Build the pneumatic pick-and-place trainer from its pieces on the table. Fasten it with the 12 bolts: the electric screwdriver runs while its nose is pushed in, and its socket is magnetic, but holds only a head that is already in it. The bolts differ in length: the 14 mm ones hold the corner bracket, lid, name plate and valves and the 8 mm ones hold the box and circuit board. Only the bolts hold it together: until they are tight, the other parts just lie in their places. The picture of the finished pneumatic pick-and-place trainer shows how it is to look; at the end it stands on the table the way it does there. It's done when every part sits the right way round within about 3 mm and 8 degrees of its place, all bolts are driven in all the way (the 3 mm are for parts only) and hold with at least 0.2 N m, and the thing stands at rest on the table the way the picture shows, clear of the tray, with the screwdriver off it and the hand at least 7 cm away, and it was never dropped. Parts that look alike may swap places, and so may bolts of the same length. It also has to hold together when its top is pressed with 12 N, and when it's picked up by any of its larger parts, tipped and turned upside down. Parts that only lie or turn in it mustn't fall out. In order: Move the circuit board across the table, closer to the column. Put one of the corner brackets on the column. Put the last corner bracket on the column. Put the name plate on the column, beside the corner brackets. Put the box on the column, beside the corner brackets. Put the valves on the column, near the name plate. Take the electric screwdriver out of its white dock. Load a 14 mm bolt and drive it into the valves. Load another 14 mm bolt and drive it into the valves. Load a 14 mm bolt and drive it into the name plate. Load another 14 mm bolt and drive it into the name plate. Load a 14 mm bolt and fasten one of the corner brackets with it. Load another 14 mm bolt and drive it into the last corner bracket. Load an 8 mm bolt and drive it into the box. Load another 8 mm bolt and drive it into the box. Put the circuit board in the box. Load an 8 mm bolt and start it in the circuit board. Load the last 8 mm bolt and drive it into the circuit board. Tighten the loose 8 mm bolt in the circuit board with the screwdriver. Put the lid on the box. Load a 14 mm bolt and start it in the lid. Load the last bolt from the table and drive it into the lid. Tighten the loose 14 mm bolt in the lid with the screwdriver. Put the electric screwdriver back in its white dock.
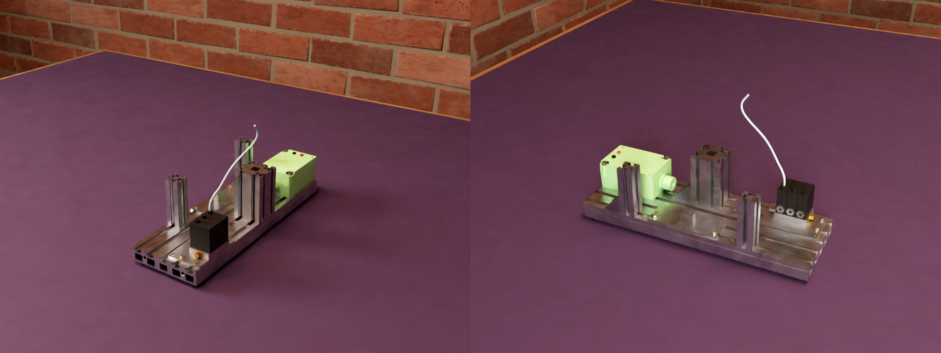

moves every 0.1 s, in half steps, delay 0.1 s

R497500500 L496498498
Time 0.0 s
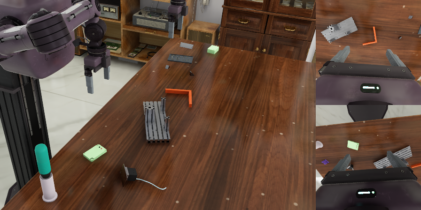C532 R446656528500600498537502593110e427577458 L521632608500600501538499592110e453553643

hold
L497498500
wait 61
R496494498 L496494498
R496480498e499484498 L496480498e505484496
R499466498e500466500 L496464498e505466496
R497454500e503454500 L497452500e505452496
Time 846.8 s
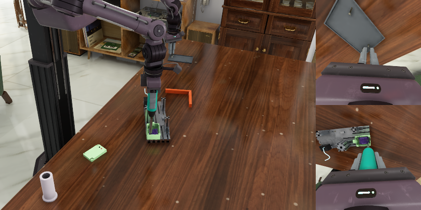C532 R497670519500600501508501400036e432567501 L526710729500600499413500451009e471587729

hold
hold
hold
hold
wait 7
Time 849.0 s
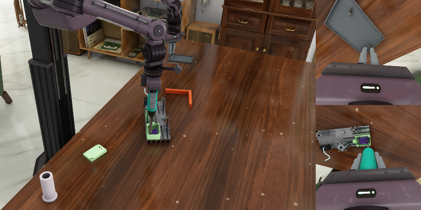C532 R497670519500600501508501400036e432567501 L526710729500600499413500451009e471587729

R494506500
R496504498
R496502498
R497502500
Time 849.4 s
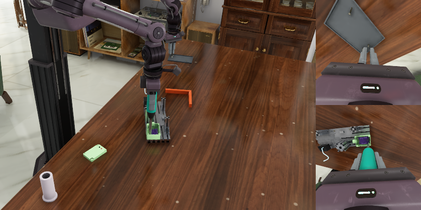C532 R497672519500600501508501400036e432568501 L526710729500600499413500451009e471587729

R497502500
hold
R496500498
hold
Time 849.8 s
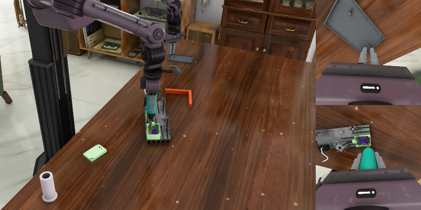C532 R496673519500600501508501400036e432568501 L526710729500600499413500451009e471587729

hold
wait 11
R499500496
hold
R499498496
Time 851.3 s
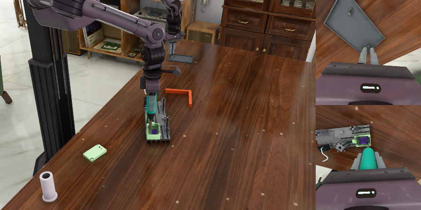C532 R496673519500600501508501400036e432568500 L526710729500600499413500451009e471587729

R499496498
R498494501
R498494504
R497494505
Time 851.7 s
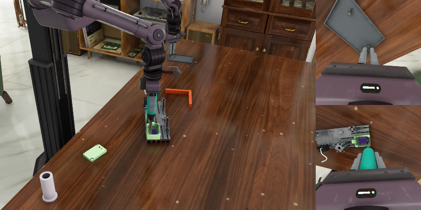C532 R497673518500600501508501400036e432569501 L526710729500600499413500451009e471587729

R494496502
hold
R495498497
R496498495
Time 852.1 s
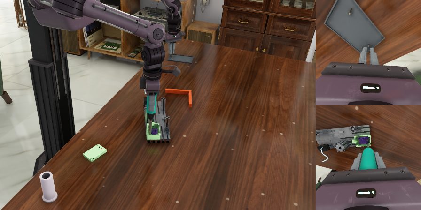C532 R496673519500600501508501400036e432568501 L526710729500600499413500451009e471587730

R496498495
R499496496
R500496497
R502496499
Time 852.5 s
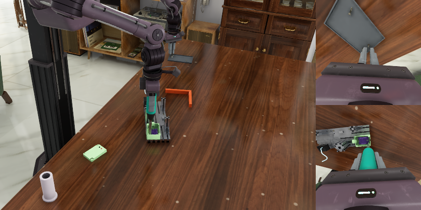C532 R496673518500600501508501400036e432569500 L526710729500600499413500451009e471587729

R501496502
R498496504
R495496504
R493496504
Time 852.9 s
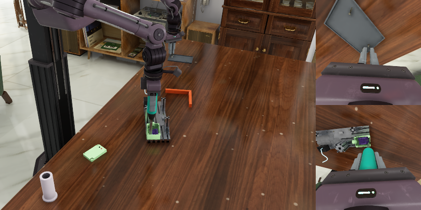C532 R497673519500600501508501400036e433569501 L526710729500600499413500451009e471587729

R493496501
R492498497
R495498494
R496498493
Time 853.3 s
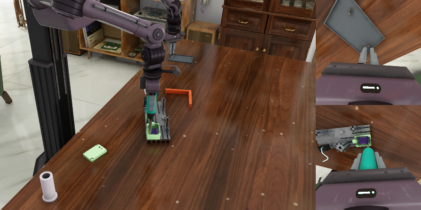C532 R496673519500600501508501400036e432569500 L526710729500600499413500451009e471587729

R499496496
R500496500
R500498503
R498500501
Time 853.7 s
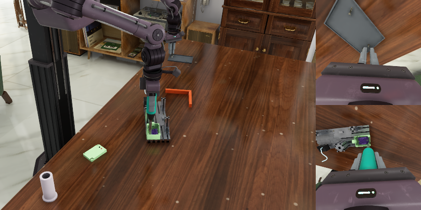C532 R497673518500600501508501400036e432569500 L526710729500600499413500451009e471587729

hold
hold
hold
hold
hold
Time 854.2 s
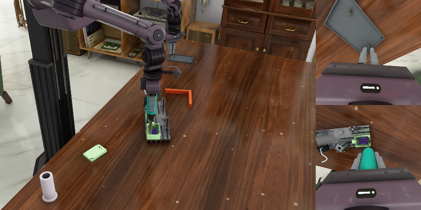C532 R497674519500600501508501400036e432569501 L526710729500600499413500451009e471587729

hold
hold
hold
hold
hold
hold
hold
hold
hold
hold
hold
hold
R497498500
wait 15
R496498498
hold
R497500500
hold
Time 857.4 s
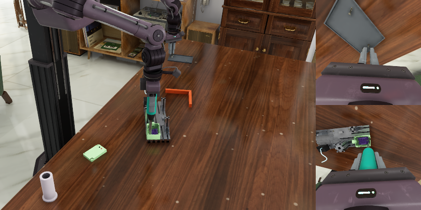C532 R497674519500600501508501400036e432569501 L526710729500600499413500451009e471587729

hold
hold
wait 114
R496500498 L499500496500500500506
R496504498 L504502489
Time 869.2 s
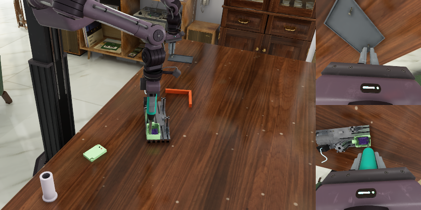C532 R497674519500600501508501400036e433569501 L526710729500600499413500451009e471587729

R496508498 L505506485
R497510497 L507514484e524506482
R497510497 L505518485500498500497
L503514492
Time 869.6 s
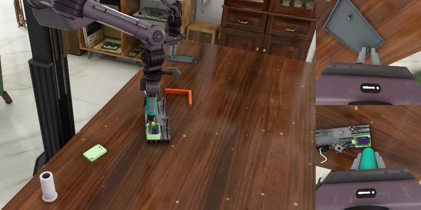C532 R497675519500600501508501400036e433570501 L527712727500600499413499451015e474588727

R496506498 L499512498
L498506501500500500507
R496504498 L497502500
R497500500
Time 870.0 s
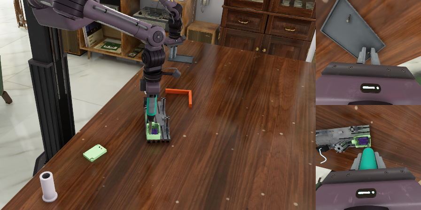C532 R497675519500600501508501400036e433570501 L528715726500600499413499450012e476590726

R497498500 L499498498500500500495
R497498500
R496498498
hold
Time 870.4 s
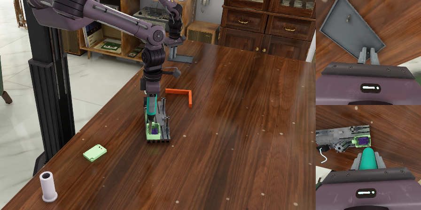C532 R497674519500600501508501400036e433569501 L528715726499600499413499450012e476590725

hold
hold
L497498500500500500497
hold
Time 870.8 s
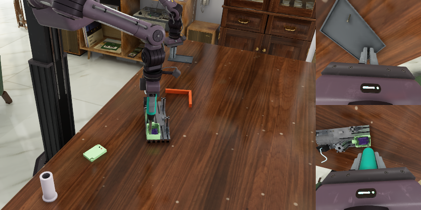C532 R497674519500600501508501400036e432569501 L528715726499600499413499450006e476590725

L497494497
L499488496
L503484492
L510488484
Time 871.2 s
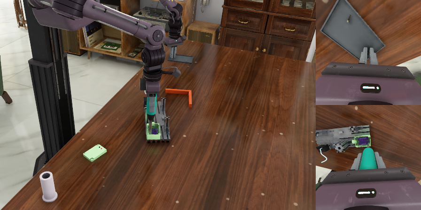C532 R497674519500600501508501400036e432569500 L528714726499600499413499450006e476590726

L511496480
L507504484
L502508493
L500508497
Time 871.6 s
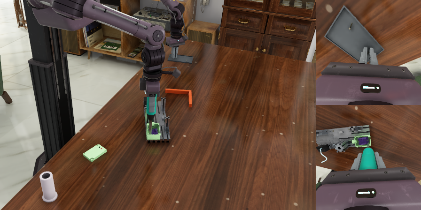C532 R497674519500600501508501400036e432569500 L530714722499600499413499450006e477590724

L499504498
L497500500
L497498500502500499505
hold
